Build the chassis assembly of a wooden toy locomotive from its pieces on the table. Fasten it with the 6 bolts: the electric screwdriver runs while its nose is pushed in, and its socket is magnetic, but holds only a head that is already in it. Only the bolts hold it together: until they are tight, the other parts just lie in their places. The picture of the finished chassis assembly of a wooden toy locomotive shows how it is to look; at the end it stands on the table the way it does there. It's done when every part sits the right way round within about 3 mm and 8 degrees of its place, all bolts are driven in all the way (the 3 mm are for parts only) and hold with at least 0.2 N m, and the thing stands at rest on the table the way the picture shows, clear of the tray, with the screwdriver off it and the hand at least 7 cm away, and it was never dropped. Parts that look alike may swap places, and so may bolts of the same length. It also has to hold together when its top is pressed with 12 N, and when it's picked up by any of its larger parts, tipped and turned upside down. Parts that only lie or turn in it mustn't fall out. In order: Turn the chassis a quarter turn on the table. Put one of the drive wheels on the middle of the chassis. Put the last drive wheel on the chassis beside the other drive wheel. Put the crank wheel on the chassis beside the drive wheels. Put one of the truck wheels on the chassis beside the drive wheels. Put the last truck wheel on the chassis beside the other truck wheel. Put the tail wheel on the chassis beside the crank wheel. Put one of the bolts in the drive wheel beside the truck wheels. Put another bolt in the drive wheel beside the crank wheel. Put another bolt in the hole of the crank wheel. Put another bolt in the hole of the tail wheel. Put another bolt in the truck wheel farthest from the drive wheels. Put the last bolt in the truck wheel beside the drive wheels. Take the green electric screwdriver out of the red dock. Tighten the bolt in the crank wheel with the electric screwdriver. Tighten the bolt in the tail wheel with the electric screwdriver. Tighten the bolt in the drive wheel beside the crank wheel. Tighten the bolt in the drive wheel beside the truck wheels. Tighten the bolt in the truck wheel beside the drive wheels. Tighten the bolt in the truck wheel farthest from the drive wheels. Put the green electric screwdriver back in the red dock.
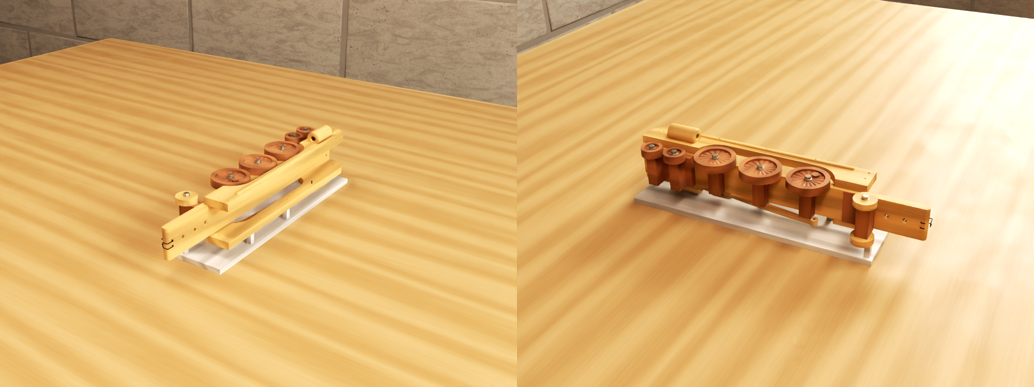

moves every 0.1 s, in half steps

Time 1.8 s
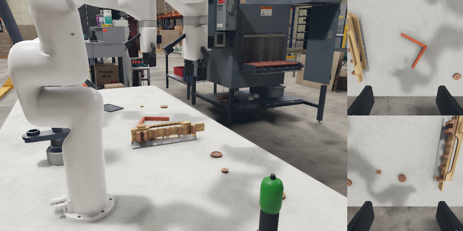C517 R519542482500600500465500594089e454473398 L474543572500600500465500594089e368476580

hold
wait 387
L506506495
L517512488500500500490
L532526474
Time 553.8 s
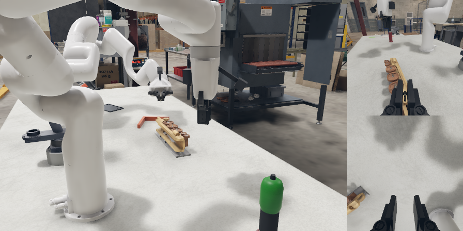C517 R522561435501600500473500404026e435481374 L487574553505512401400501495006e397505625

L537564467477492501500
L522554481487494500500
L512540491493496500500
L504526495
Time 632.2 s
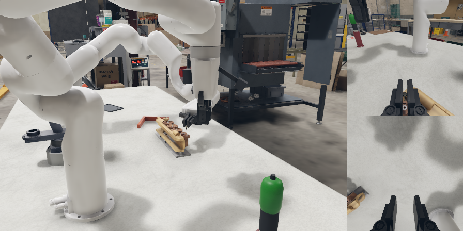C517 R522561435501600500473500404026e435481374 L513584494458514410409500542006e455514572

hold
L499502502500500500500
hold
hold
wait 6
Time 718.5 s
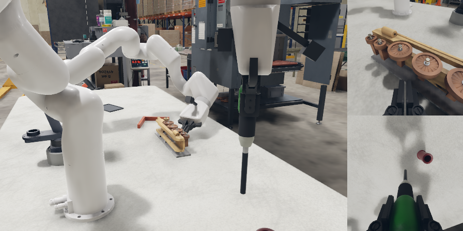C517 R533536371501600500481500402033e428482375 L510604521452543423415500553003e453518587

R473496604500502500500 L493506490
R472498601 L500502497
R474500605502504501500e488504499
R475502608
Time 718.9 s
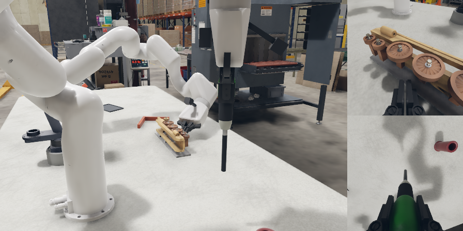C517 R528536393500600500479500402033e423484375 L509604520452543423415500553003e453518587

R474504603502504501500
R474502603
R473500600500502500500e504498501
R473498604500502500500
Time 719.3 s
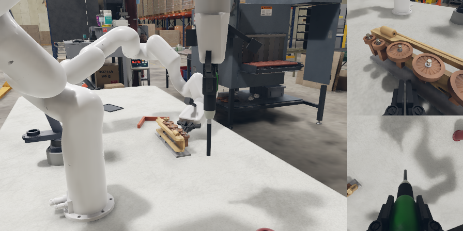C517 R522536415500600500477500403033e423483376 L509604520452543423415500553003e453518587

R474498603500504500500
R475498604
R478500603502502501500e524486515
R477500605502502501500
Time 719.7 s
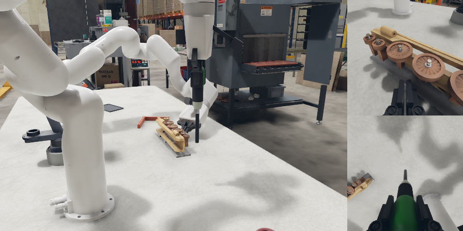C517 R517537437500600500475500403033e427481379 L509604520452543423415500553003e453518587

R475498604500504500500
R474496605
R471500606501502498500
R477500602503504500500
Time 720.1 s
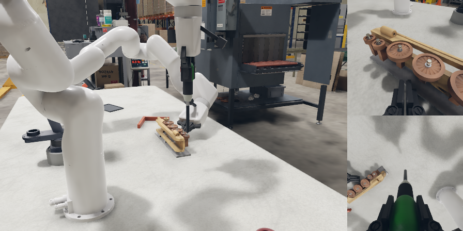C517 R511537459500600500473500404033e432477386 L509604520452543423415500553003e453518587

R478498601e536482539
R479500602500502500500
R477500602500502500500
R475502608500504500500
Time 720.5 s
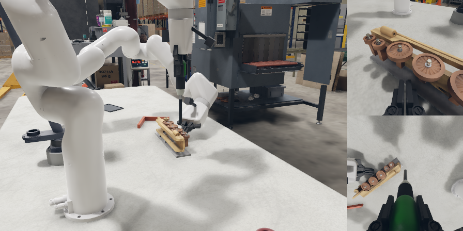C517 R506537481500600500471500404033e440473396 L509604520452543423415500553003e453518587

R477500608
R476498607503502500500
R475500604501502498500
R475500604500504500500
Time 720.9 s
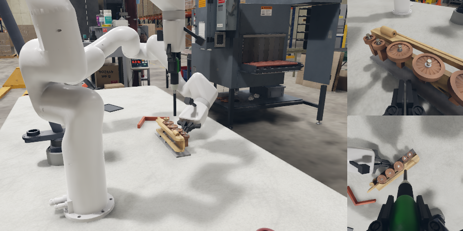C517 R501537503500600500469500405033e446472409 L509604521452543423415500553003e453518587

R473502604500504500500
R475500601
R477502595503502500500
R478510581
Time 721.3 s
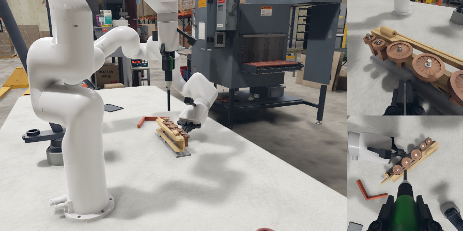C517 R496538524500600500467500406033e453474424 L509604520452543423415500553003e453518587

R486516562500502500500
R493520540
R496524519
R500516507
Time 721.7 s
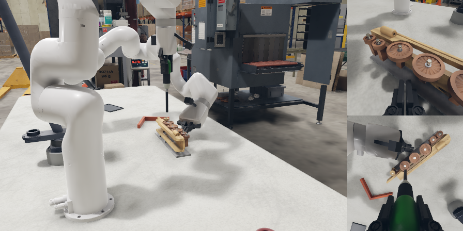C517 R494542531500600500466500406033e456476432 L509604520452543423415500553003e453518587

R499512502
hold
hold
hold
hold
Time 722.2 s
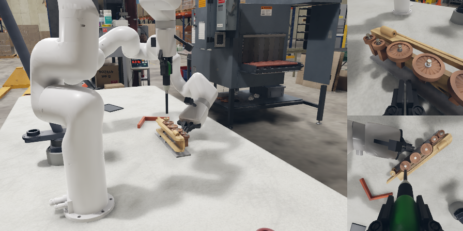C517 R494544531500600500466500406033e456476432 L509604520452543423415500553003e453518587

hold
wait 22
L498500499
L498500496
L494502491
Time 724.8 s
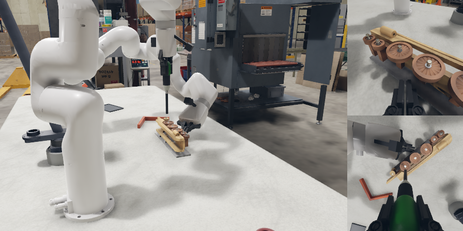C517 R494544531500600500466500406033e456476432 L509604520452543423415500553003e453518587

L491502486
L487504480499500502500
L489504482
L489506484
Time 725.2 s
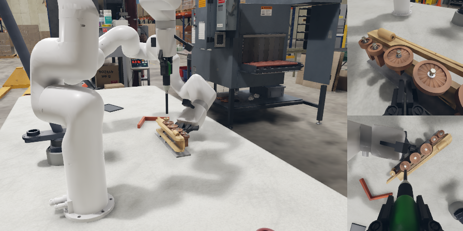C517 R494544531500600500466500406033e456476432 L507605517452542423415499553003e452517586

L493506490
L496506495
L498508499
hold
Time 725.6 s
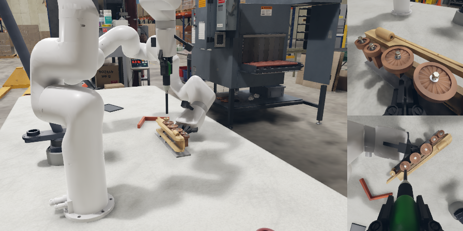C517 R494544531500600500466500406033e456476432 L506606515452542423415500553003e453517586

hold
L500500500
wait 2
Le498510516
hold
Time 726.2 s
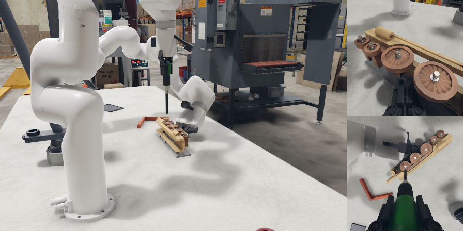C517 R494544531500600500466500406033e456476432 L506607515452542423415500553003e452518587

hold
L501498498498500499500
L502502501
hold
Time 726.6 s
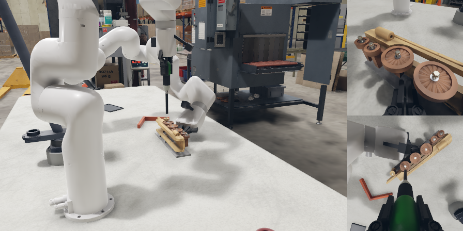C517 R494544531500600500466500406033e456476432 L506607515452542423415500553003e452519588

L500504500
hold
hold
hold
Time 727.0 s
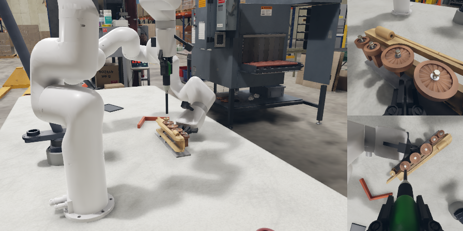C517 R494544531500600500466500406033e456476432 L506607515452542423415500553003e452519588

hold
hold
hold
hold
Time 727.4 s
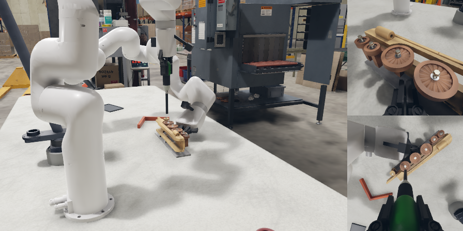C517 R494544531500600500466500406033e456476432 L506607515452542423415500553003e452519588

L500504500
L500508500
hold
L500510500
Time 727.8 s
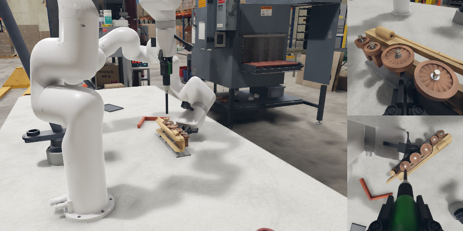C517 R494544531500600500466500406033e456476432 L506607515452541423415500553003e453519588

hold
hold
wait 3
L497510500501500498500
hold
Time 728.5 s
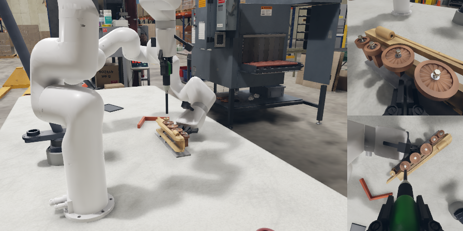C517 R494544531500600500466500406033e456476432 L506607515452541423415500553004e453519588

hold
hold
Le498514516
hold
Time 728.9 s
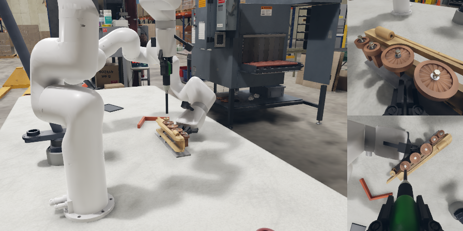C517 R494544531500600500466500406033e456476432 L506607515452541423415500553003e452520589

hold
L500512500
hold
hold
L497510500
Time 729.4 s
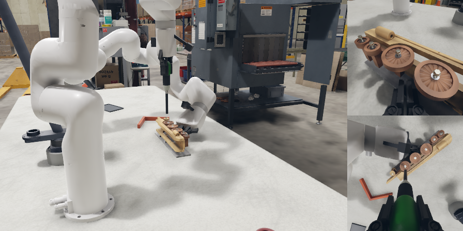C517 R494544531500600500466500406033e456476432 L506607515452541423415500553004e452521590

hold
hold
hold
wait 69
R501502498
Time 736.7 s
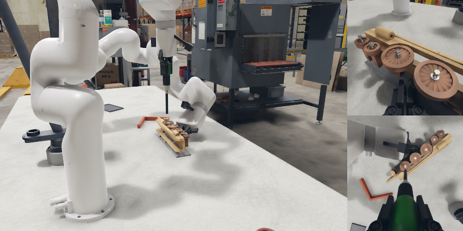C517 R494544531500600500466500406033e456476432 L506607515452541423415500553003e452521590

R503508500
R504518498501500498500
R504526498
R504524498
